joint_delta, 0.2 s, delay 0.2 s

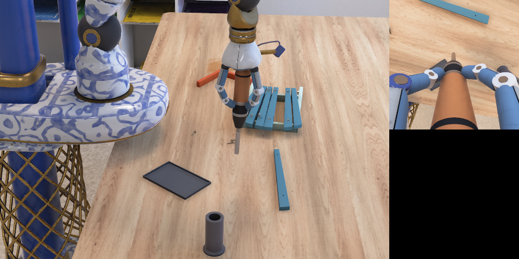R joints 11 17 -22 107 5 56 67, 428 -216 238, 0 -4 -100, -21 -98 4, 29, tips 0 -23 146, 21 8 145, -16 14 145. Torso joints 520. Base. Camera 420 -1568 903, -6 87 -48, 100 7 0

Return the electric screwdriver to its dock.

R513513468471518520587485t500521489i473488484m523482484
